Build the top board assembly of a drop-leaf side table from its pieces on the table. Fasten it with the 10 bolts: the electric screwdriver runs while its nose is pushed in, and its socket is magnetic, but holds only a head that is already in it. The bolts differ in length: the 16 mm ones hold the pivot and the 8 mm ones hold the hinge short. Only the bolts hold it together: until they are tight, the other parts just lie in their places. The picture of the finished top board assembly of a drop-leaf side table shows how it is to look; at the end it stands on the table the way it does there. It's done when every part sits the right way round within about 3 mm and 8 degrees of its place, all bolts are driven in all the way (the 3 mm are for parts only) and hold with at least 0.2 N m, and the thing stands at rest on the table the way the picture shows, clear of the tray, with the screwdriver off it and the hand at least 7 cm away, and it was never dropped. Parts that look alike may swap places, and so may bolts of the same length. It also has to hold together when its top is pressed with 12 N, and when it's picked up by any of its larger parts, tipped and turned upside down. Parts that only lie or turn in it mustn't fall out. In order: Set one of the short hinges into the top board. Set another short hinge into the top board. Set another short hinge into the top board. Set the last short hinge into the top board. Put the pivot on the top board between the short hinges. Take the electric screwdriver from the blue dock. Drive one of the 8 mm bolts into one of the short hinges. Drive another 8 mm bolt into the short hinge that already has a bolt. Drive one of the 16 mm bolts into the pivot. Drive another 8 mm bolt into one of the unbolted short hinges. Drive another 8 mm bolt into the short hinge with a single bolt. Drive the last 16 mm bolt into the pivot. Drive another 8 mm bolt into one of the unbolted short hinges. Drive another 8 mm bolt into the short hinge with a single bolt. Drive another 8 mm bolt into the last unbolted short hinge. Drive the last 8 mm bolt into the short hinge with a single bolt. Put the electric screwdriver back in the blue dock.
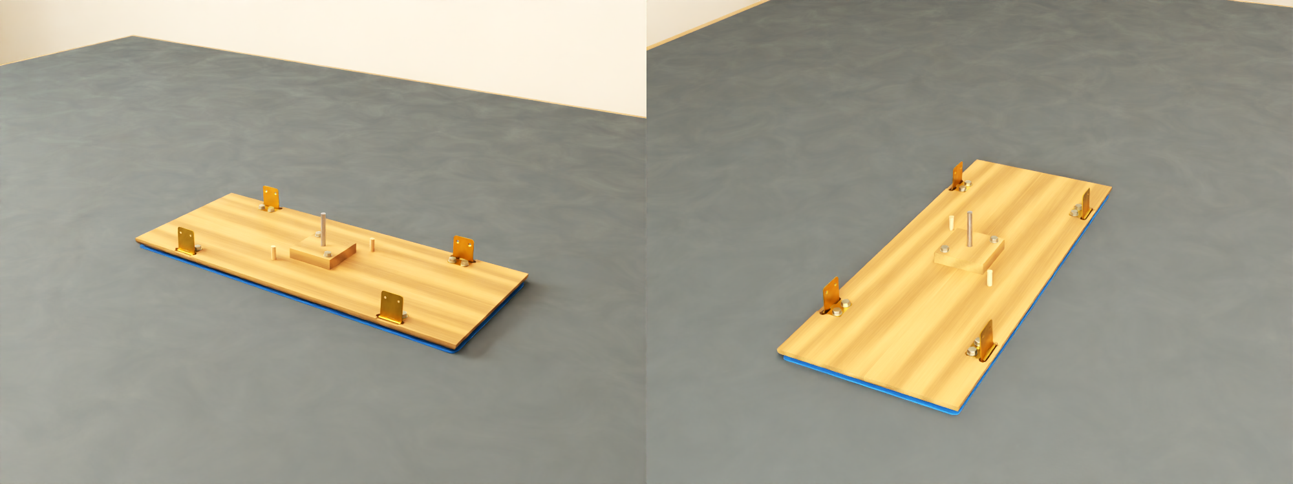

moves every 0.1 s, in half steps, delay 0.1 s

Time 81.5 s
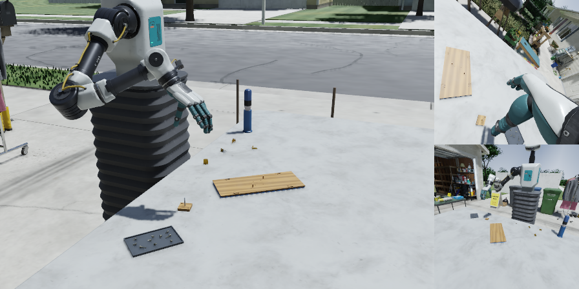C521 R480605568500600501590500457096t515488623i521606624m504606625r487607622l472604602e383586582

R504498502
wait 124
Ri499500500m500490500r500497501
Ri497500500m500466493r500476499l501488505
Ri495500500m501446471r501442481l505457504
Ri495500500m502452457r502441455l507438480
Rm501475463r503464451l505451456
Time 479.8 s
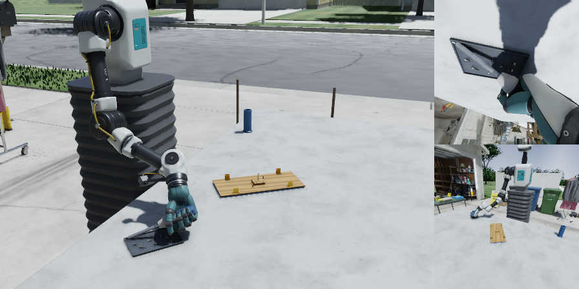C521 R469659505504504400523597505000t536562603i520535571m505534570r491531565l478529564e406612599

R494498500
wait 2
R496498502
R500496502
R504492502
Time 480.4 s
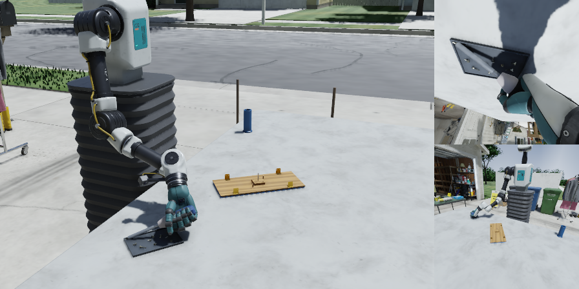C521 R469659505504504400523597505000t536562603i520535571m505534570r491531565l478529564e406612599

R508488502m500511490
R514482502i500510485
R520482503
R522486501
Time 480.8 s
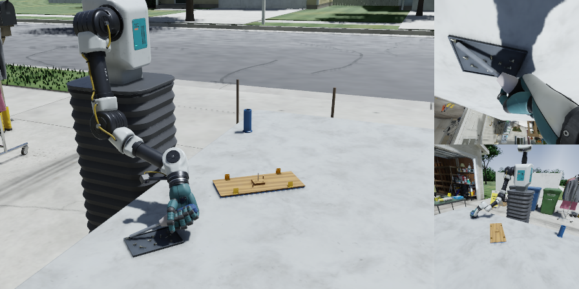C521 R471657505504504400524597505000t536562603i519535571m505534570r491531565l478529564e408612599

R518490501
hold
hold
hold
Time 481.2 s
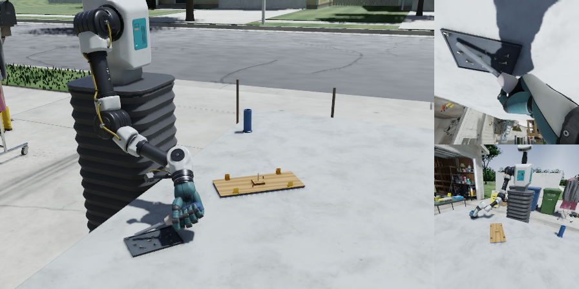C521 R474656505504504400524597505000t536563603i519535571m505534570r491531565l478529564e410612599

Ri501510485
hold
Rm500511491
hold
hold
hold
hold
hold
hold
hold
Ri501510484
hold
hold
hold
hold
Rm499511490
hold
hold
hold
hold
Rr499513489
hold
hold
hold
hold
hold
Rm500511490r498513489
hold
hold
Ri502510484
hold
hold
hold
hold
Ri501510484
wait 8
R500494502
R496486502500502494500i500510484
R490476500498504488500m499511491
R482468499499504478500
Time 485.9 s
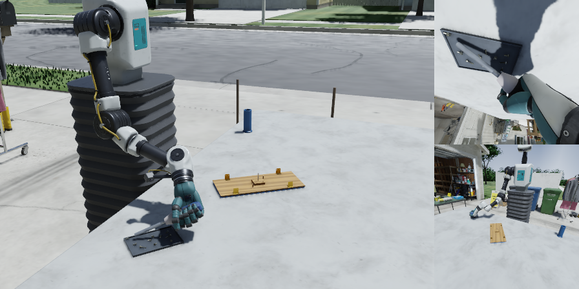C521 R473655505503503400527596504000t536562603i520535571m506534570r491531565l478529564e408612599

R474462499497504470500
R470458497497506468500
R468458497497506466500
R468458497497506466500i501510484
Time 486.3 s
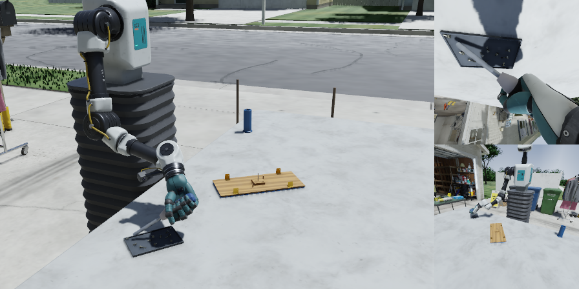C521 R468647504499501400546589501000t536563603i519535571m505534570r491531565l478529564e397613598

R466462499497506466500
R462464501497508466500
R458468500497508468500m500511490
R458468500495506468500
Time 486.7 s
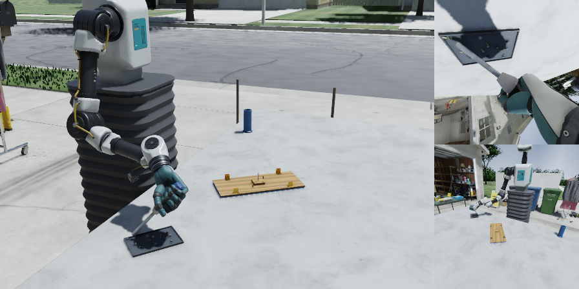C521 R460641503494500400567574496000t536563603i520535571m505534570r491531565l478529564e383611595

R458470500495506466500
R454474502497506466500
R452478504497508466500
R450482504497508466500
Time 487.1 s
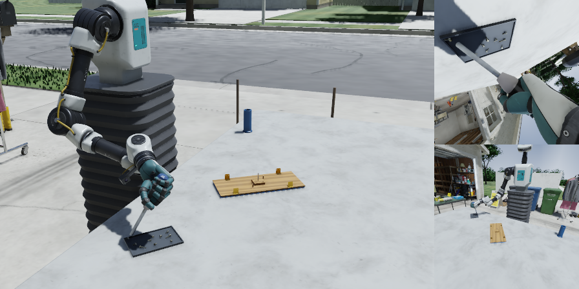C521 R450635503490499401582556491000t536562603i520535571m506534570r491531565l478529564e369605591

R454482502497506468500
R462486503497506472500
R472488503499504480500
R484492501500502488500
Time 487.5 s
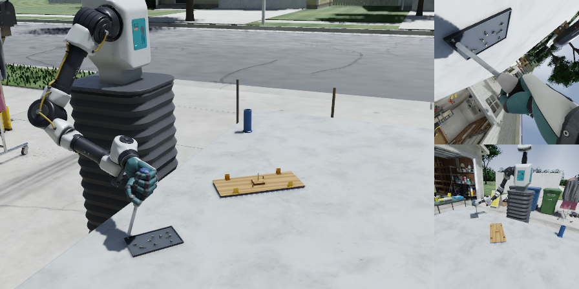C521 R441633503485499401592536486000t536563603i520535571m506534570r491531565l478529564e359599587

hold
hold
hold
Rm500511491
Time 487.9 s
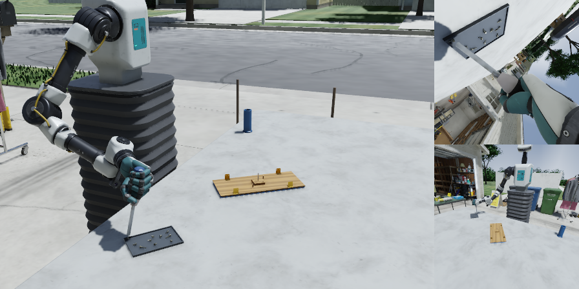C521 R440632503484500401593533485000t536562603i520535571m506534570r491531565l478529564e358598587

hold
hold
hold
hold
hold
Ri502510484
hold
hold
hold
hold
Ri501510484
hold
Rm499511490
hold
hold
hold
hold
hold
hold
hold
hold
hold
Ri500510484m500511491l500509482
hold
hold
hold
hold
hold
hold
Ri501510484
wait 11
Rm499511490
R500498500500504500500
R496498498500518500500
R492500496500530500500
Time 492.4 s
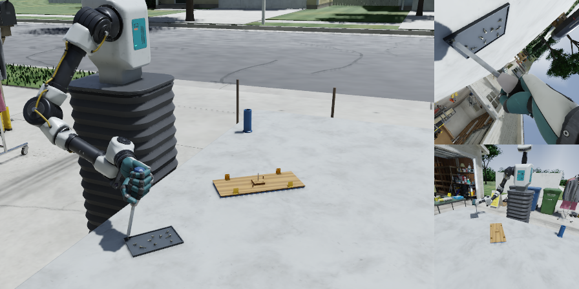C521 R439632503479499402592533480000t536562603i519535571m505534570r491531565l479530564e360600588

R492500496500536500500
R492500498500532500500
R494500500502518500500i502510484
R496502500
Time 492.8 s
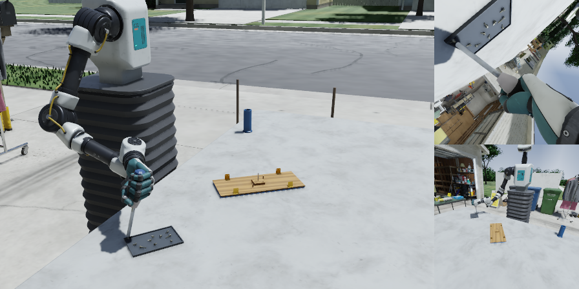C521 R436633502460499408586533462000t536562603i520535571m505534570r491531565l479530564e368605592

R498500500500502498500
R500498502
hold
Rm500511491
